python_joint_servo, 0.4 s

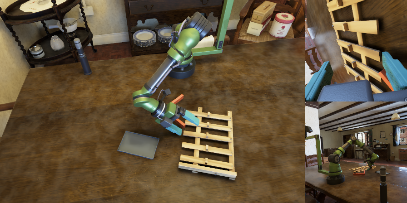R joints 0 53 -44 101 44 113 -98, 427 -68 823, 28 76 -59, -20 -55 -81, 94. Camera 884 -242 1508, -66 6 -74, 14 99 -4
arm.servo_j([0.001, 0.918, -0.766, 1.769, 0.776, 1.973, -1.712])
arm.gripper.move(0.094)

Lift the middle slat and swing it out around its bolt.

arm.servo_j([0.007, 0.930, -0.760, 1.766, 0.785, 1.966, -1.718])
